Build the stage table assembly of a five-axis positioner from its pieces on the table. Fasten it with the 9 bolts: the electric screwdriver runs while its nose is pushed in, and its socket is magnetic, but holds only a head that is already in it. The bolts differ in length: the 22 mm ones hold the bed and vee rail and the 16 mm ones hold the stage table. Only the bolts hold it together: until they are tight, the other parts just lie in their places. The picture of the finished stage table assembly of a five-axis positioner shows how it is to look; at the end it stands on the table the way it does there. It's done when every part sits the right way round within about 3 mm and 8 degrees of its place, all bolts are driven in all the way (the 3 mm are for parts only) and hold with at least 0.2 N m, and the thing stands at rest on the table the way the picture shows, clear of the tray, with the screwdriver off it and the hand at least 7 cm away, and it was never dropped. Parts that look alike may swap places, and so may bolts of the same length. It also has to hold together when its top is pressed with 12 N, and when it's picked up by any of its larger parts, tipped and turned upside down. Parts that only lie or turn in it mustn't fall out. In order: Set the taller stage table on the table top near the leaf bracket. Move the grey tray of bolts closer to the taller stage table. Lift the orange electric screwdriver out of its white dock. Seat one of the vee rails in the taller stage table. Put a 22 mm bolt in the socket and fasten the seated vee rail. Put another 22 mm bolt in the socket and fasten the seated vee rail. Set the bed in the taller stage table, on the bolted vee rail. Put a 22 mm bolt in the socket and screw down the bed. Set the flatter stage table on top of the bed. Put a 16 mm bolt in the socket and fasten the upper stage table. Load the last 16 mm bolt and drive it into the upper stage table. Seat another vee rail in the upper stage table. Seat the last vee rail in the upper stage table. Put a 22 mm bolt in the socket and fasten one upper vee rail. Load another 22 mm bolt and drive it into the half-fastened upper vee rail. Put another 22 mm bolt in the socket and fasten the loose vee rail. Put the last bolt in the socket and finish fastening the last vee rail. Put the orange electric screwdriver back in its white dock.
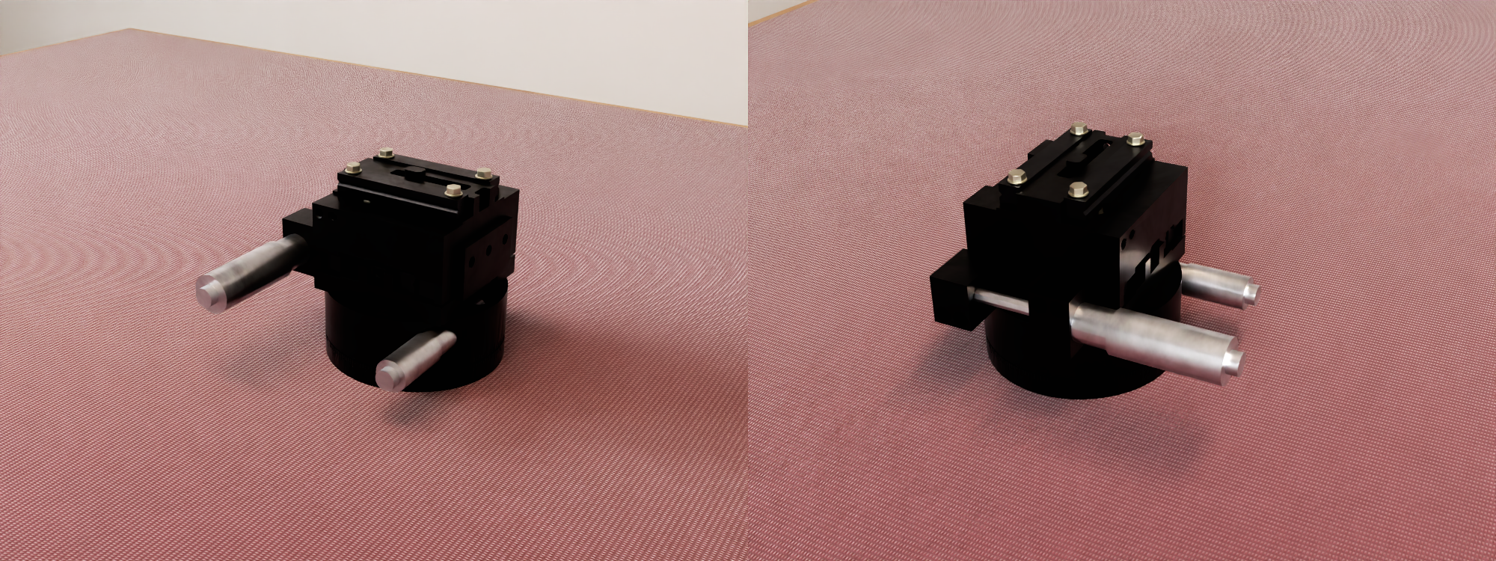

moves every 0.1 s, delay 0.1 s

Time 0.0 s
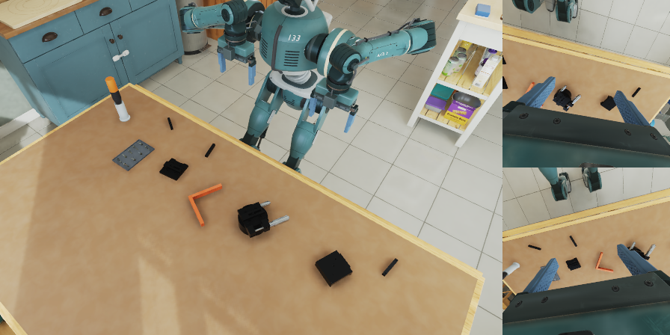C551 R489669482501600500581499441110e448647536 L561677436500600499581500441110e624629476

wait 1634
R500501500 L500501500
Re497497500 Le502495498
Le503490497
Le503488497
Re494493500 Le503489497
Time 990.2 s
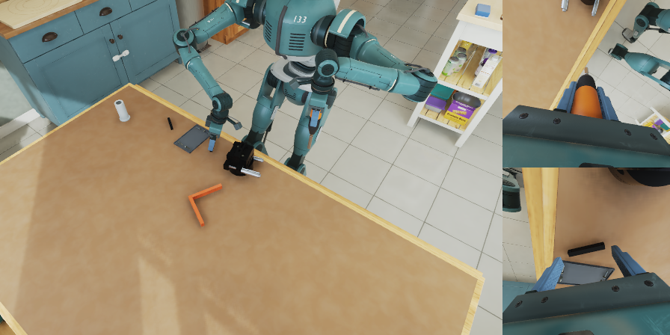C551 R460754490475597503488499401090e436675547 L554691453501600500530499595035e627656455

hold
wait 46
R500504500
R500509500
R500511500
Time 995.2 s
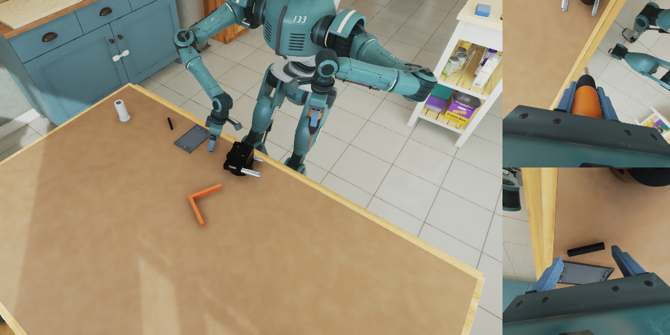C551 R460755490475597503488499401090e436676547 L554691453501600500530499595035e627656455

R500509501
R500506500
R501505500
R501504500
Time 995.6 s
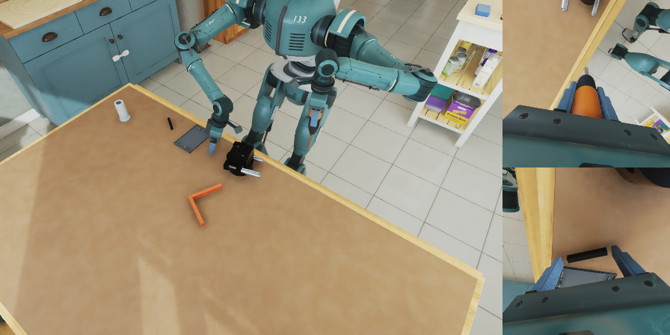C551 R460759490475597503488500401090e437678546 L554691453501600500530499595035e627656455

R500503500
hold
hold
R500500500500500500460
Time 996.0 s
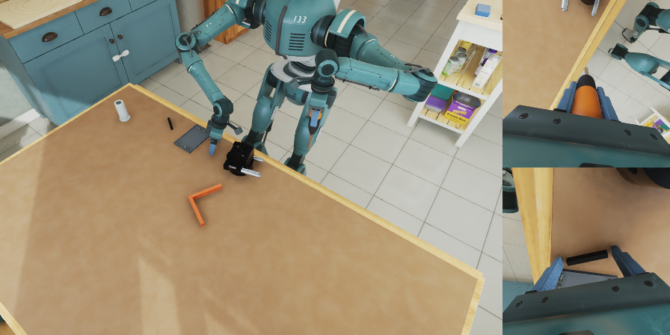C551 R461760490475597503488500401090e437678546 L554691453501600500530499595035e627656455

R500500500500500500460
R500500500500500500460
R500500500500500500460
R500500500500500500490
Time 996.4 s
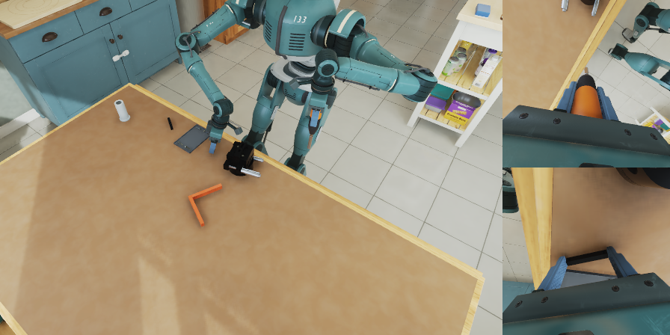C551 R461760490475597503488500401074e437678546 L554691453501600500530499595035e627656455

R500500500500500500490
R500500500500500500490
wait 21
R500497500
R500490500499500498500
R500487500497501493500
R501490501494503484500
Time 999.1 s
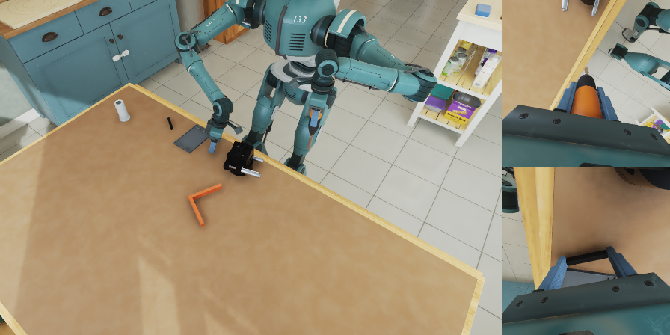C551 R461758490476597502488499401074e436678547 L554691453501600500530499595035e627656455

R501494501492505475500
R501495500490506470500
R500495500490506467500
R500496500490506466500
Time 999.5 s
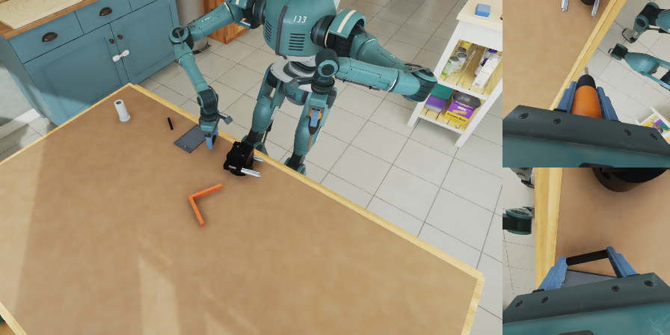C551 R461755490509599492480493402074e429679560 L554691453501600500530499595035e627656455

R500496499491506466500
R500496499492506467500
R500496499493505470500
R500498500494504475500
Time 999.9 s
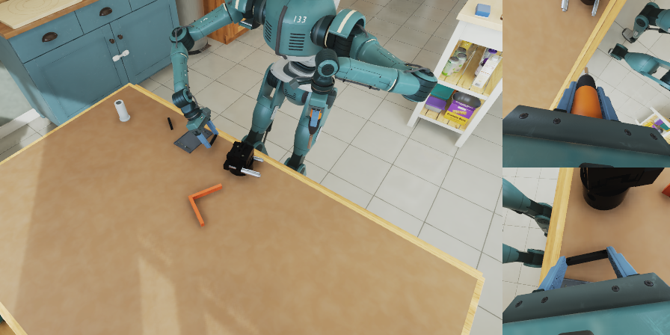C551 R461753489554581477468494405074e427687573 L554691453501600500530499595035e627656455

R501499500496503482500
R501501500497502487500
R501502500498501492500
R500504500499500496500
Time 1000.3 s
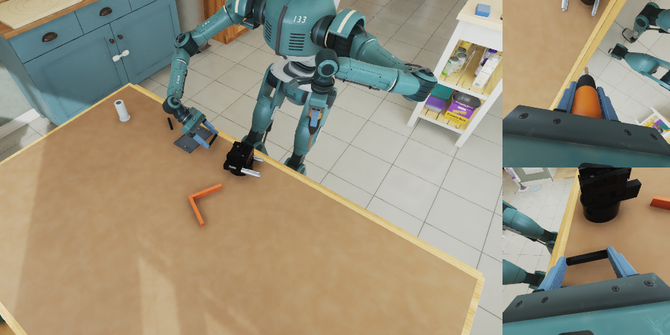C551 R461753489575559469462499407074e431695576 L554691453501600500530499595035e627656455

R500504500
R501504500
R501503500
hold
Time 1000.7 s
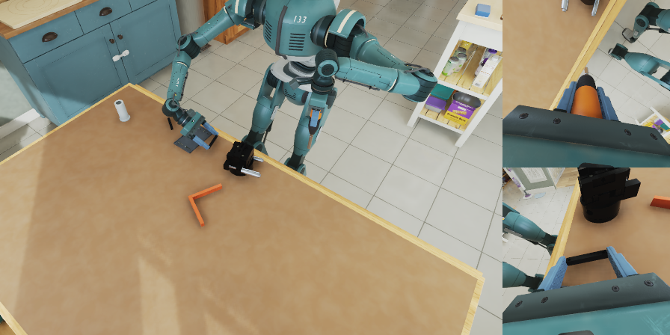C551 R461754489576557468462499407074e432696575 L554691453501600500530499595035e627656455

hold
hold
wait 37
R500505501
R501509501
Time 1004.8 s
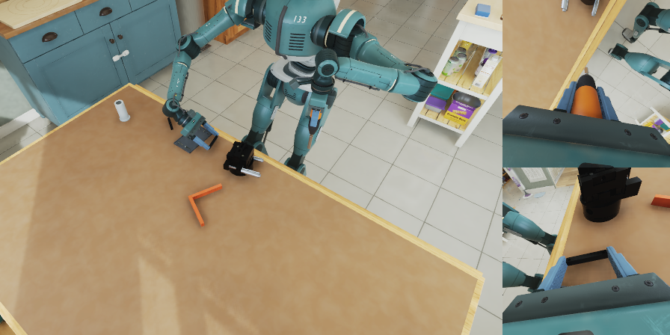C551 R461755489576557468462499407074e432696575 L554691453501600500530499595035e627656455

R501509500
R499506500
R499504500
R500503500500500500516
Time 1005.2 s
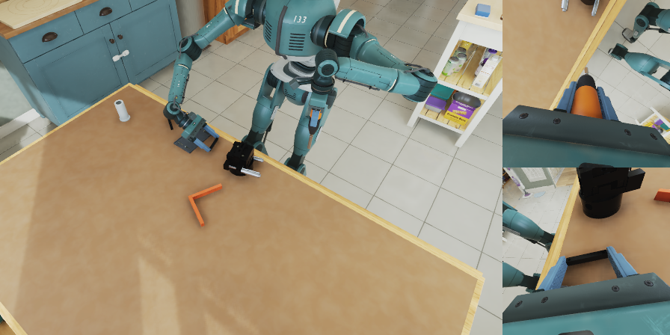C551 R462758489576557468462499407074e433698574 L554691453501600500530499595035e627656455

hold
hold
hold
R500500500
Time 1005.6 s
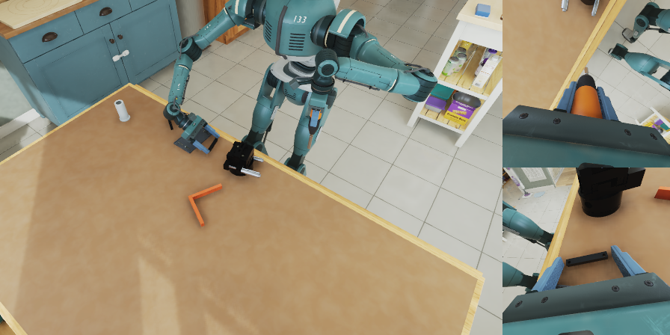C551 R461759489576557469462499407090e434698574 L554691453501600500530499595035e627656455

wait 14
R498494501
R495488503501500502500
R496489502504500511500
R500495501508500520500
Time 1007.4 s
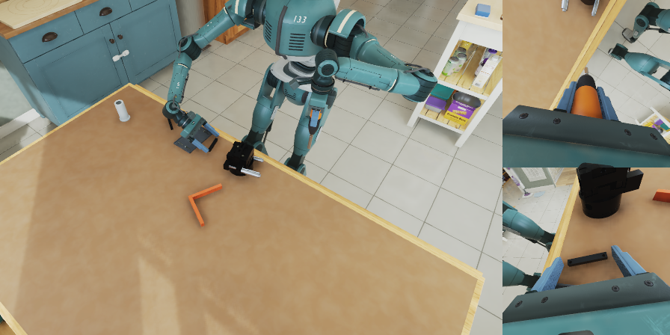C551 R460756490574560469462499407090e431694575 L554691453501600500530499595035e627656455

R502497499511500526500e486469490
R502499499513500530500
R501499499513500531500
R502499499512500530500
